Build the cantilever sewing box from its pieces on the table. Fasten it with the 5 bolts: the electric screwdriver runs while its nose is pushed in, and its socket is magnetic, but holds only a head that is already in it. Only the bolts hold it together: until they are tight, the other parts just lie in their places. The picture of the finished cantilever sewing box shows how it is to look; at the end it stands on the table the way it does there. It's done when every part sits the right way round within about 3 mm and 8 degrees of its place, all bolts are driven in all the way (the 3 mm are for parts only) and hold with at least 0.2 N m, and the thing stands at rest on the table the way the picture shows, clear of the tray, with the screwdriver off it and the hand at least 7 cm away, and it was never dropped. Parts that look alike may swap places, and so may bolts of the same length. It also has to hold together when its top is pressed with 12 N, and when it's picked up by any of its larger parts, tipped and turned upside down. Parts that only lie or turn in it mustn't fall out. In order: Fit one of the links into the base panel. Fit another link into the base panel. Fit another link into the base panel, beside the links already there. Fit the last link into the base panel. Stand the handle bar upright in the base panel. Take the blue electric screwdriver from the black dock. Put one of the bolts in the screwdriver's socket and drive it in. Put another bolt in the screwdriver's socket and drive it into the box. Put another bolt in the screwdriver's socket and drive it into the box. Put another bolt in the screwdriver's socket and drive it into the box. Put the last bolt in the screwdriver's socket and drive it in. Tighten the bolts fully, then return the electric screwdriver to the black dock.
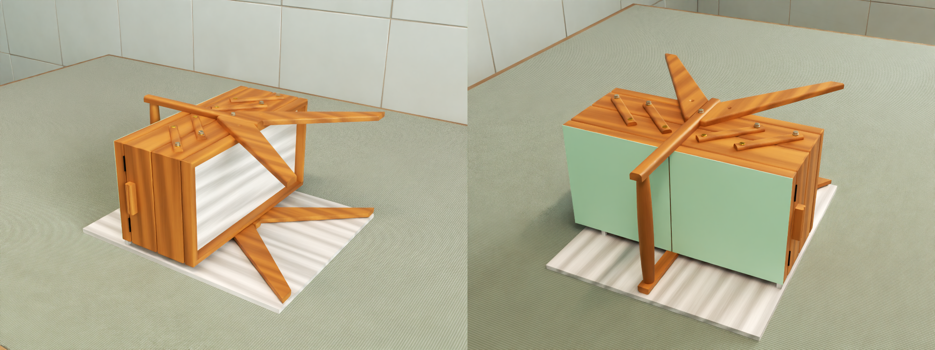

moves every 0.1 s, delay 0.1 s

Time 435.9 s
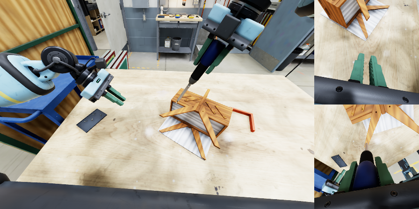C548 R536540324471596501572523435034e609510275 L463578322562578495476513404012e374551275 E503548

R533501520502488483500 L459509511509513511500e493493493
R529508517501489484500 L459513513509513511500
R525514513501491486500 L459516513509513511500
R517518509500494491500e498502502 L459517512508514511500
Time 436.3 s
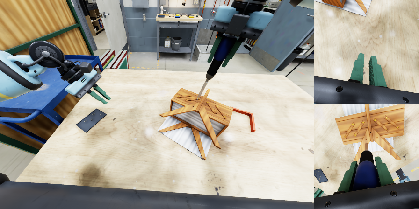C548 R549542332494600500586505449034e603507277 L445582328548588497455521414012e370548271 E503548

R510521505500497495500 L459518511507514511500
R504518502500498498500 L461520512506514511500
R500512501 L463522512506515511500
R500506500 L464523512505515511500
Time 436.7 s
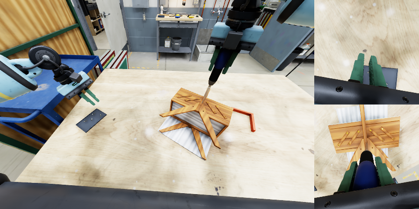C548 R553550334501600500588499453034e603509278 L427591333532595497434520428012e369549269 E503548

L464524511505515511500
R500499500 L467527510504515511500e501501500
L470529509504515511500
L472533508503516511500
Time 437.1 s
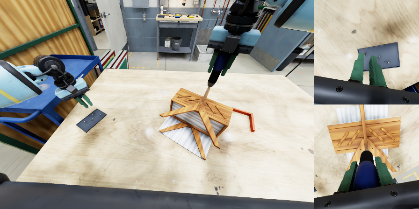C548 R553551334501600500588499453034e604511279 L412602338516599498416512447012e369551269 E503548

L473539506502515511500
L477540506502512509500
L483540504501508506500
L491534502501504503500
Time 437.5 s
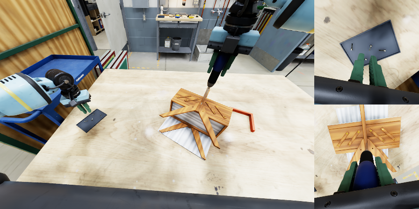C548 R553552334501600500588499453034e604511279 L401620341501600499406501465012e370555270 E503548

L497528501
L500520501
L500513500
hold
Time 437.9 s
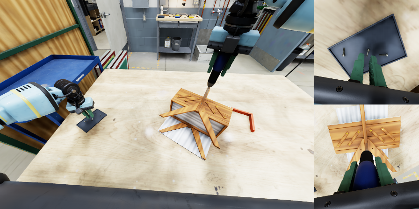C548 R553552334501600500588499453034e604511279 L399631342500600500405500467012e372559270 E503548

L500501500
hold
hold
hold
L500500500
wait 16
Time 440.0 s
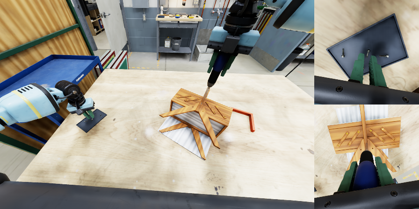C548 R553552334501600500588499453034e604511279 L399632342500600500406500467012e372560271 E503548

hold
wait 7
R499501500
R499502500
R499502500
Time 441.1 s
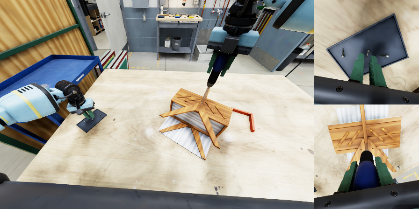C548 R553552334501600500588499453034e604511279 L399632342500600500406500467012e372560271 E503548

R499501500
R499501500
R499501500
R500501499
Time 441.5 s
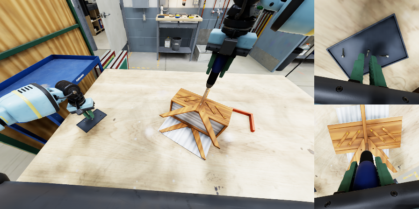C548 R553553334501600500588499453034e604511279 L399632342500600500406500467012e372560271 E503548

R500501499
hold
R499500500
R499501500
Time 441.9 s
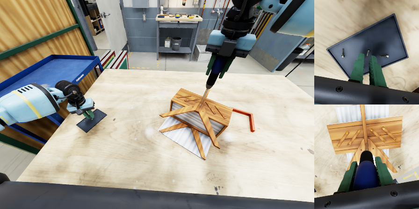C548 R552554334501600500588499453034e604511279 L399632342500600500406500467012e372560271 E503548

R499501499
R500501499
R500502499
R500502500
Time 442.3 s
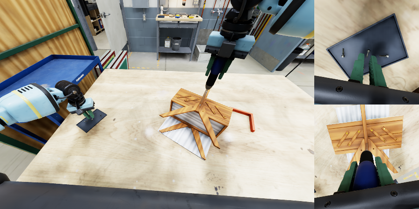C548 R552555334501600500588499453034e604512279 L399632342500600500406500467012e372560271 E503548

R500502500
R500502500
R500502500
hold
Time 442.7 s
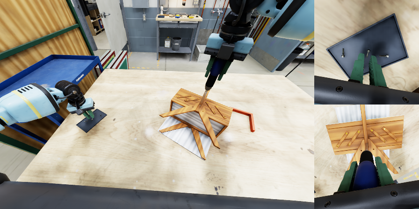C548 R552556334501600500588499453034e604512279 L399632342500600500406500467012e372560271 E503548

R499500500
R500501500
R500502500
R500499500
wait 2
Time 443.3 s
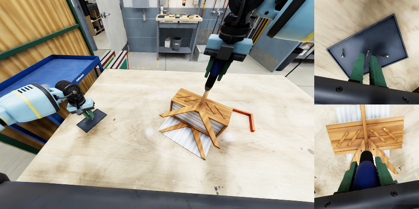C548 R552557334501600500588499453034e604513279 L399632342500600500406500467012e372560271 E503548

hold
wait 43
R500500500 L499502500
R500501500 L498506501
R501502500 L499510502
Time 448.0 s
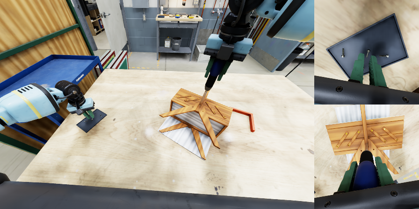C548 R552557334501600500588499453034e604513279 L399632342500600500406500467012e372560271 E503548

L500511501
R501502501 L500508500
R500502501
R499503500
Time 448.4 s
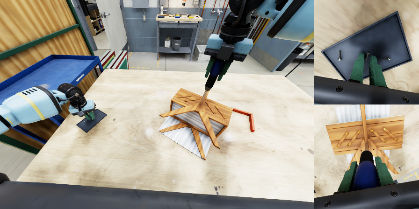C548 R552557334500600500588500453034e604513279 L399636342500600500406500467012e373562271 E503548

R499502499
R499502499 L500501501500500500488
hold
hold
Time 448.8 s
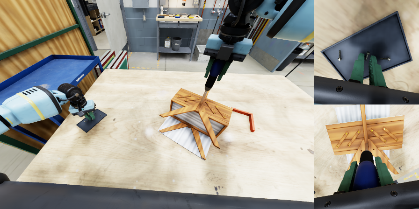C548 R552557334501600500588499453034e604513279 L398636342499600500406499467004e373562271 E503548

R499504500
R500505500
R500505500
R500505500
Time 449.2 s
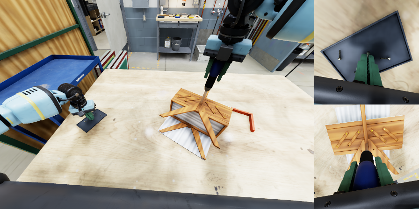C548 R552557334501600501588499453034e605513279 L399636342500600500406500467002e373562271 E503548

R500505500
hold
hold
R500505500
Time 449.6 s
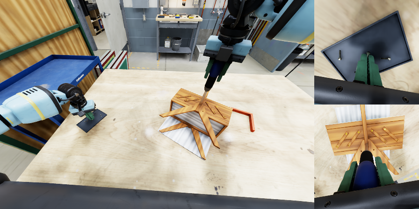C548 R552557334501600501588499453034e605513280 L399636342500600500406500467002e373562272 E503548

hold
hold
hold
hold
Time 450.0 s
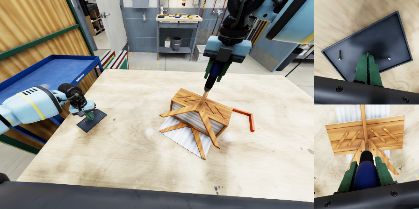C548 R552558334501600501588499453034e605513280 L399636342500600500406500467002e373562272 E503548

hold
hold
R501504500
hold
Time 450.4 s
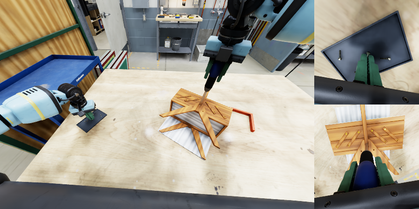C548 R552558334501600501588499453034e605513279 L399636342500600500406500467002e373562272 E503548

R500504500
hold
hold
R500504500
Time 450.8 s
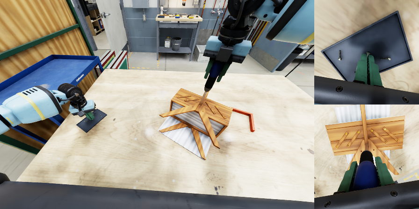C548 R552558334501600501588499453034e605513280 L399636342500600500406500467002e373562272 E503548

hold
hold
hold
R500504500
